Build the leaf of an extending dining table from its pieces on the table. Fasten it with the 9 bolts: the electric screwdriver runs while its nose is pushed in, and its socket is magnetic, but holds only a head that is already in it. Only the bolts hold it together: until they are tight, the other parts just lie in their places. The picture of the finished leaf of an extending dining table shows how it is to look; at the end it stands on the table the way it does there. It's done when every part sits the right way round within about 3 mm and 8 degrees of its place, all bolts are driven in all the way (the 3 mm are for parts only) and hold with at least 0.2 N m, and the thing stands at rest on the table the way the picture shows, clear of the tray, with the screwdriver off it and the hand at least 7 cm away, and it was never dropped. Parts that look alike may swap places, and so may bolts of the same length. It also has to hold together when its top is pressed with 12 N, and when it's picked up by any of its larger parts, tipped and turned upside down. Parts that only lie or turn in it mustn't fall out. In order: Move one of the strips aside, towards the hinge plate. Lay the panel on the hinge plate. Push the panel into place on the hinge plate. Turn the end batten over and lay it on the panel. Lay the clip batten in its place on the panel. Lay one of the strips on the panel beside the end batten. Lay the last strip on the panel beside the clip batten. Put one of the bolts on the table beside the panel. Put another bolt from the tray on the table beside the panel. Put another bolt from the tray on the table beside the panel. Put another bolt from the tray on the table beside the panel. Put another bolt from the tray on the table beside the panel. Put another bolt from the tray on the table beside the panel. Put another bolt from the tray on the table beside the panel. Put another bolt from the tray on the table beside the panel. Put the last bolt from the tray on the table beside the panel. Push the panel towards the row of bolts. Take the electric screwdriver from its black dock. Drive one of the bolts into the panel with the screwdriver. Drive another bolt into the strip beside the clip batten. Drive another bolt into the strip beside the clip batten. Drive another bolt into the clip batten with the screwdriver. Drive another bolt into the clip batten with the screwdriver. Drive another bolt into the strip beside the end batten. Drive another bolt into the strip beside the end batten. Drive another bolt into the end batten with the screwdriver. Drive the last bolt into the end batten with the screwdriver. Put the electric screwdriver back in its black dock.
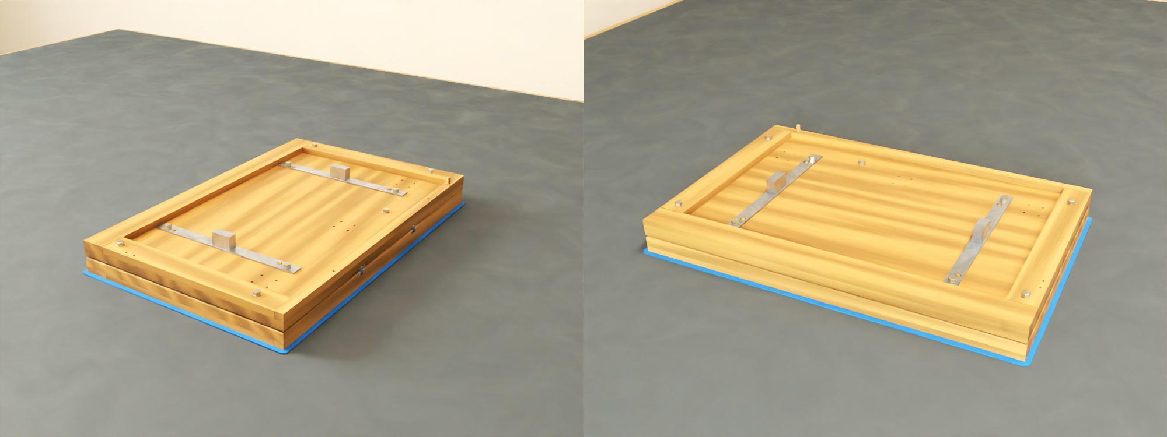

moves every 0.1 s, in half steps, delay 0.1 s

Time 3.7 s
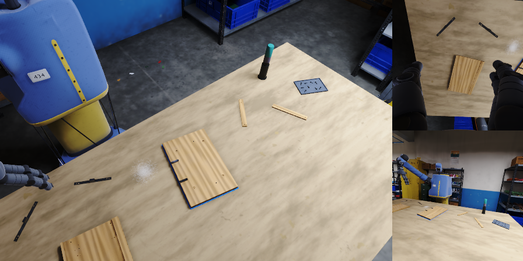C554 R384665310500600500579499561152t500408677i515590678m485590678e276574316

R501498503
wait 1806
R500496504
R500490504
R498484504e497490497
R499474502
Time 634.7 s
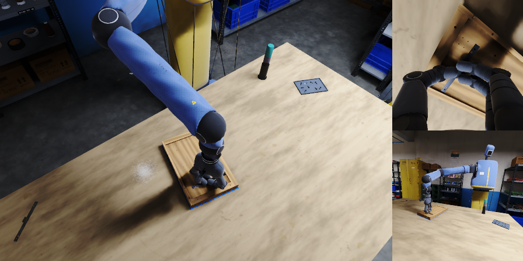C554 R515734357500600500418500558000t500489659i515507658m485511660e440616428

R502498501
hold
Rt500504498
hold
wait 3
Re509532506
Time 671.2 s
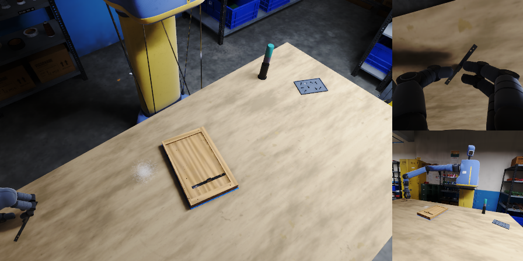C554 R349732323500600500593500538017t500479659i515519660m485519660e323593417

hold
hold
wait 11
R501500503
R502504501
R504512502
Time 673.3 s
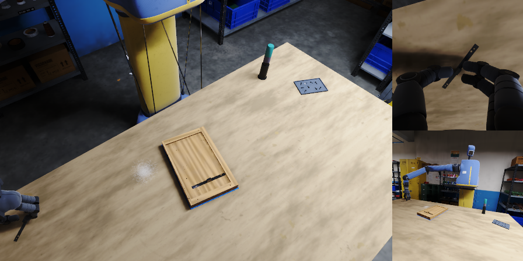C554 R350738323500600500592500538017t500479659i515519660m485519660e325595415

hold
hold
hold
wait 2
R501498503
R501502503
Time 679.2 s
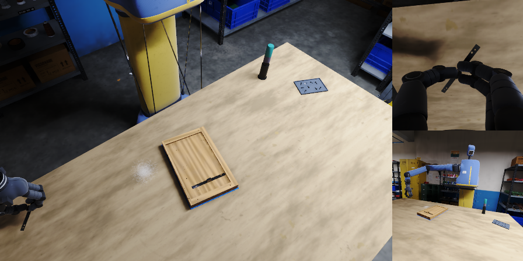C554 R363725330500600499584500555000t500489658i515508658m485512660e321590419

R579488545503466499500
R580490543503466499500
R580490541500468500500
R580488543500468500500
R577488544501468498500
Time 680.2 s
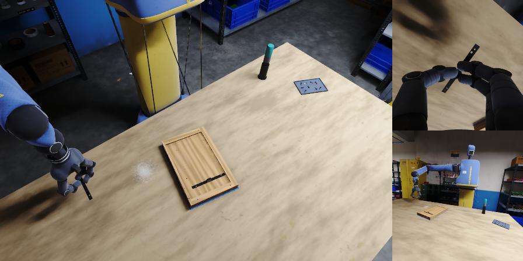C554 R402721350500600500540501591000t500489657i515508658m485512660e325592414

R580494543500466500500m500494497
R580494543500466500500
R576498546503468499500
R575496543503468499500
R579496545500468500500
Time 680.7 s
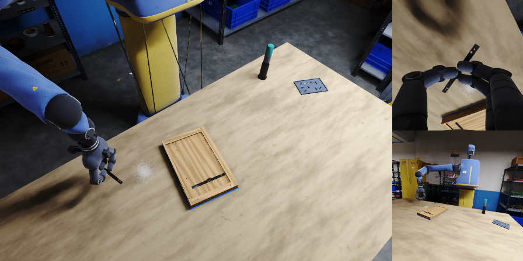C554 R422721361500600500511500599000t500489657i515508658m485512660e332596408

R579498545500468500500e541516469
R578498547500466500500
R577498544500466500500
R576500546500468500500t500504499
R577500544500468500500
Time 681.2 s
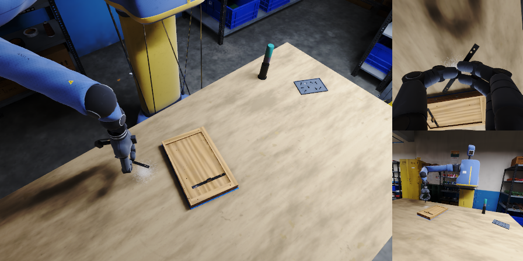C554 R444721373500600500478500598000t500489658i515508658m485512660e346602399

R578498542500468500500
R580500543503466499500e561518467
R580502543502466501500m500493497e567504462
R580502541500468500500e571498464
R578504542500468500500e573490465
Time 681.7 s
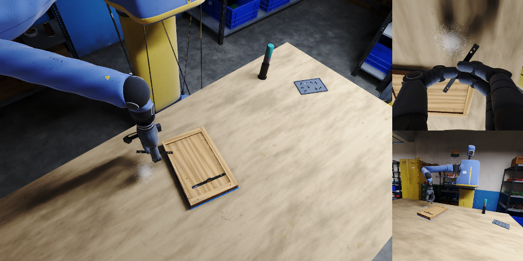C554 R463722383500600501452499588000t500489658i515508658m485512660e359606391

R576506546500466500500i500499500e574492465
R575504543500468500500e578488467
R574502541501468498500e579490471
R572504540501468498500t500504497
R566510540500470500500
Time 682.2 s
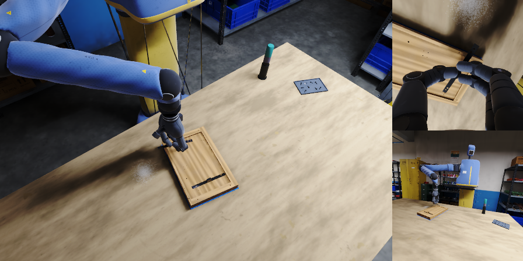C554 R483724393500600501429499570000t500489659i515507658m485512661e381603382

R559514535500476500500
R545520527500482500500
R529522518499486497500
R516522513
R506518507
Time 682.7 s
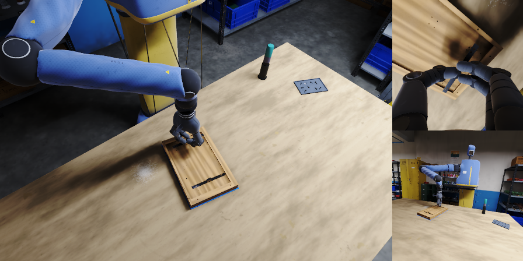C554 R495730400500600500417500556000t500489658i515507658m485512661e396608379

R500510504500500500500
R501504503
R501500503
hold
hold
hold
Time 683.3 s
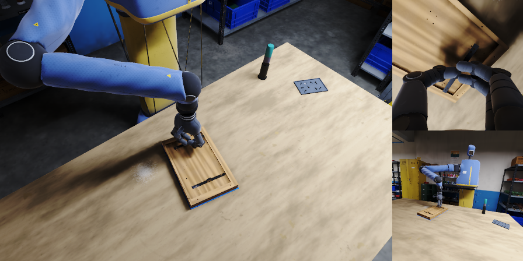C554 R495732400500600500417500556000t500489658i515507658m485512661e397610379

Rt500504498
hold
hold
hold
hold
hold
hold
hold
hold
hold
hold
hold
hold
hold
hold
hold
hold
hold
hold
hold
hold
Rm500493496
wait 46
R500496500500502500500
R500496496500504500500
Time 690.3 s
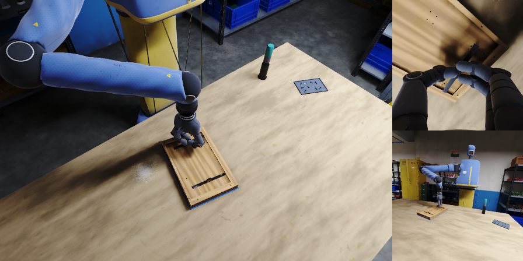C554 R495732400500600500417500556000t500489659i515507658m485512661e397610379

R499496493499508502500
R501496492499508502500
R502496494500506500500
R502498496498504499500
R500502500
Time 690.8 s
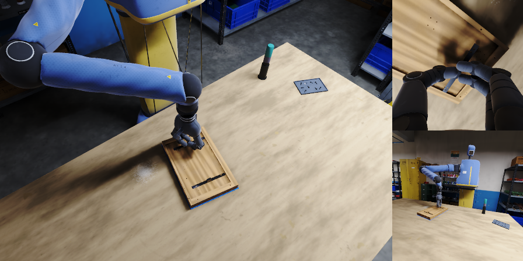C554 R495732398500600501420500560000t500489659i515507658m485512661e397610379

R501502503e500498500
R501502503
R503500503
hold
hold
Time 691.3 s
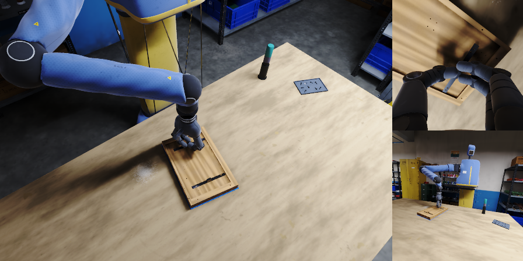C554 R496733398500600500420500561000t500489659i515507658m485512661e397609379

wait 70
R501498503
R502498501500502500500
hold
R501498503
hold
R499498502
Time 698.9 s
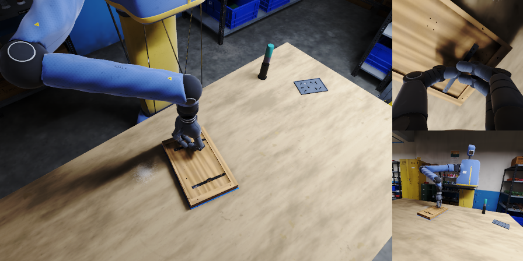C554 R496734398500600500421500561000t500489659i515507658m485512661e397610379

hold
hold
R502498501
hold
R503498503
R502498505
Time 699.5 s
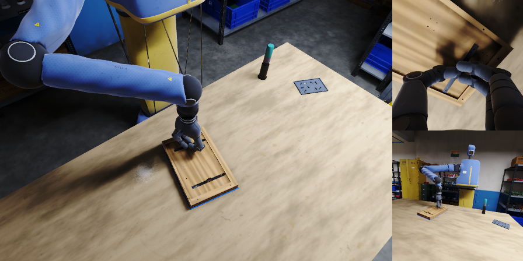C554 R496734397500600500421500561000t500489659i515507658m485512661e398610379

R500498506
R498498506
R498498506
R498498504
R499498502
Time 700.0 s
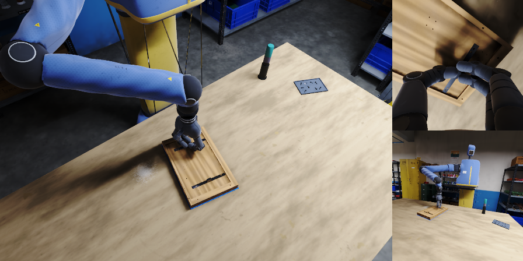C554 R496734398500600500421500561000t500489659i515507658m485512661e398610379

R502498501
R502498501
hold
hold
hold
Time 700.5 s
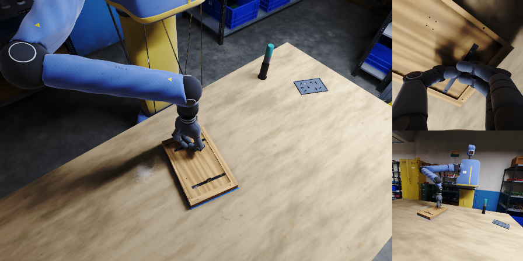C554 R496734398500600500421500561000t500489659i515507658m485512661e398610379

hold
hold
Re466592530
hold
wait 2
Rt500504497m500495498
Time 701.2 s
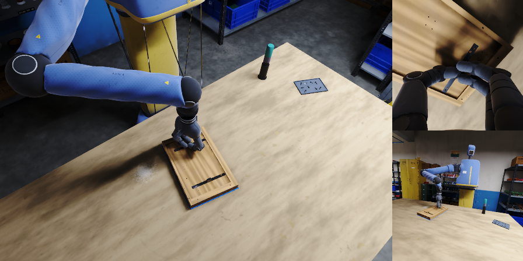C554 R496734398500600500421500561000t500489659i515507658m485511660e394622383

hold
hold
hold
hold
hold
hold
hold
hold
Rt500504498
hold
hold
hold
hold
hold
hold
hold
Rm500494497
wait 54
Rt500503498
hold
hold
hold
hold
Rm500493496
hold
hold
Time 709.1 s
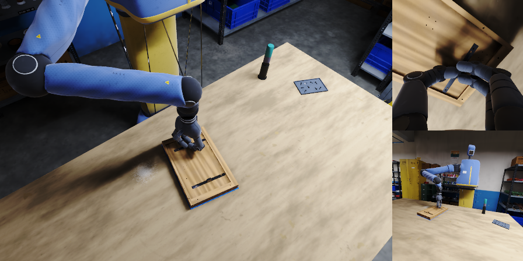C554 R496734398500600500421500561000t500490658i515507658m485511660e394622383

hold
hold
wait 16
R501498503t500503499m500494497e502490496
Rt500501500m500498499
Rt500498500i500502500m500501500
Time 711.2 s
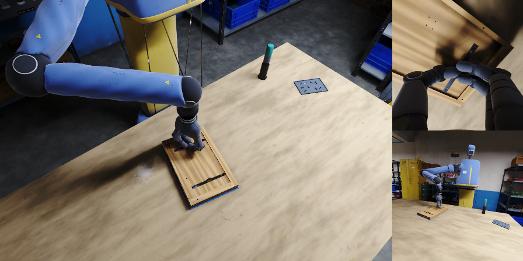C554 R496734398500600500421500561000t500489659i515507658m485511660e394621382

Rt500496500i500504500m500503500
Rt500494500i500506500m500505500
Rt500492500i500509501m500508500
Ri500508502m500506500
hold
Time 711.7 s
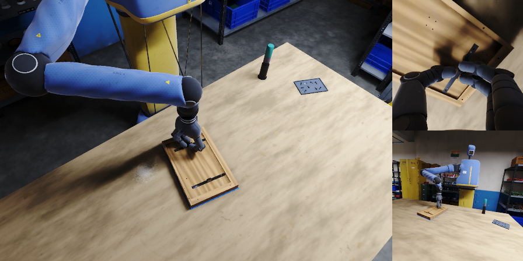C554 R496734398500600500421500561010t500483659i515514658m485517660e394620382

Rt500498500i500503501m500501500
hold
Ri500501500
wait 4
R501492503e499490497
R501486503e500478494
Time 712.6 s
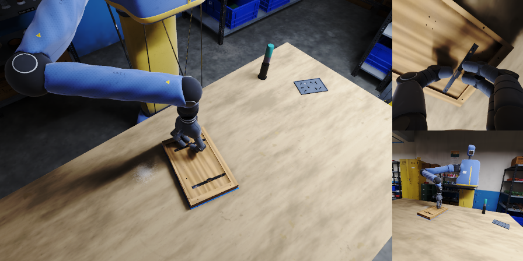C554 R496734398500600500421500561017t500480659i515518660m485519660e394620382

R501472503e502464490
R500464504e503454488
R501464503e502454490
R501474503e503466493
R501486503
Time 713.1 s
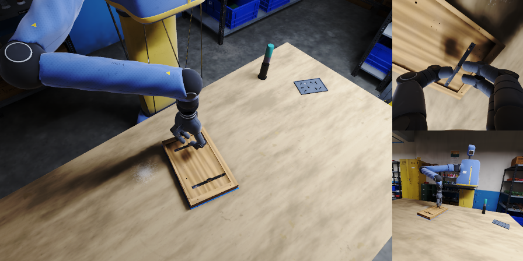C554 R496727398500600500421500561017t500480659i515518660m485519660e396609379

hold
R499496502
hold
hold
R501496503
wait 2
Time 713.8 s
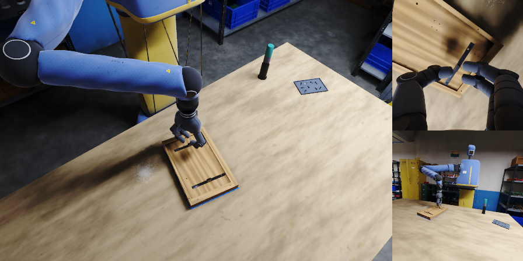C554 R496727398500600500421500561017t500480659i515518660m485519660e396609379

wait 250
R501496503e498492499
R501494503
R501488503e502478496
R498484504e502472494
R501476503e502468494
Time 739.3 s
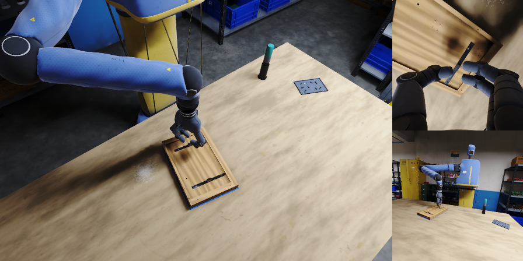C554 R496726398500600500421500561017t500480659i515518660m485519660e397606379

R501474503e500472496
R502474501e500472496
R499482502e502474496
R499486502
hold
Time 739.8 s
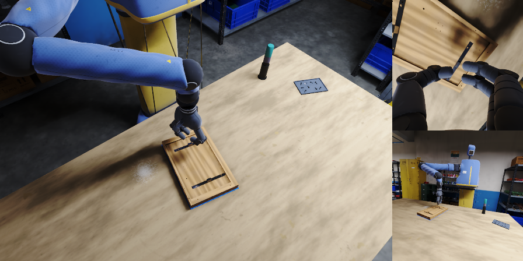C554 R496721398500600500421500561017t500480659i515518660m485519660e398598377

hold
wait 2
B500500502
B500500511
B500500525
B500500541
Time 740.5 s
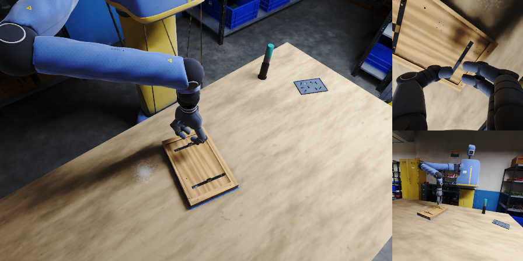C554 R498720399500600500420500560017t500480659i515519660m485519660e400597376

B500500554
B500500564
B500500571
B500500573
B500500571
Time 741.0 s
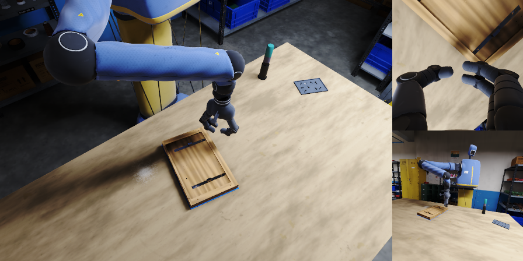C554 R531720410500600500410500543017t500480659i515519660m485519660e439597369

B500500565
B500500554
B500501540
B500501525
hold
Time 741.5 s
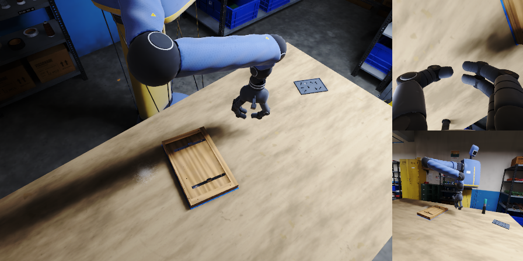C554 R563720429500600500403500522017t500480659i515519660m485519660e484597369

hold
hold
hold
hold
hold
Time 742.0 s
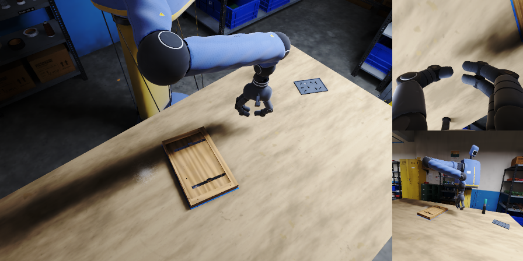C554 R564720430500600500402500521017t500480659i515519660m485519660e484597369

hold
hold
hold
hold
hold
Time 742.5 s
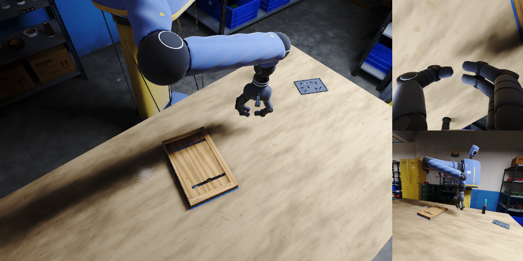C554 R564720430500600500402500521017t500480659i515519660m485519660e484597369

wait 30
R499496502
R499492502
R498486504
R500480504t500499500i500501500
R508480512e512482503
R520482521t500498500i500502500m500501500e534468507
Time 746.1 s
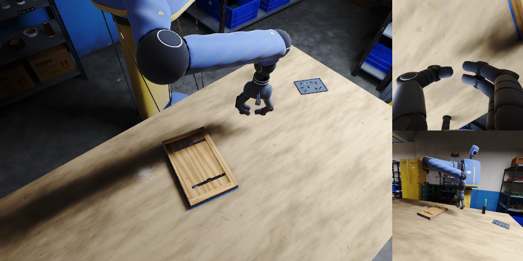C554 R564718431500600500402500522017t500479659i515519660m485519660e484596369

R540488536m500502500
R559494552e576496525
R574496562t500498500i500502500m500502500
R579498567t500499500
R576502568t500498500i500502500m500502500
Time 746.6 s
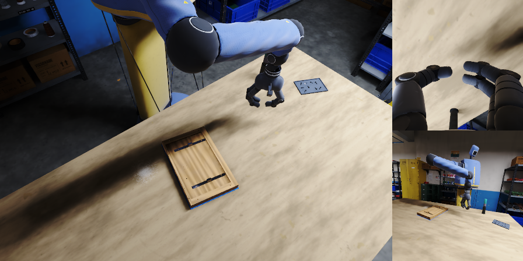C554 R578716442500600500402500522021t500477659i515521660m485521660e501592375

R574502569t500499500m500501500e587508546
R572504566
R572506566
R571512565
R571510564
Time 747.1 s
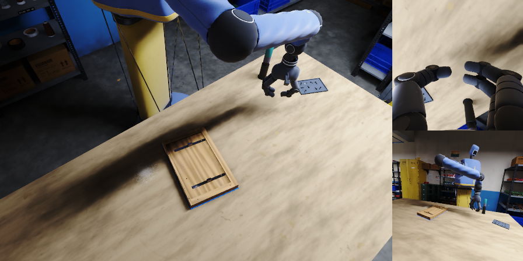C554 R598718459499600500402499522024t500476658i515522660m485522660e524595387

R574512562e572514555
R575514561
R573516560
R572518562
R569522563
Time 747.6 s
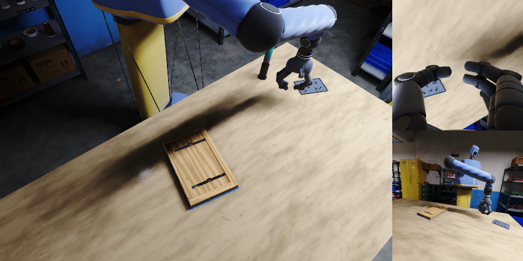C554 R617723474499600500402499522024t500476658i515523660m485522660e544599403

R569520563
R569520563
R572520562e557516577
R571522559
R568524556
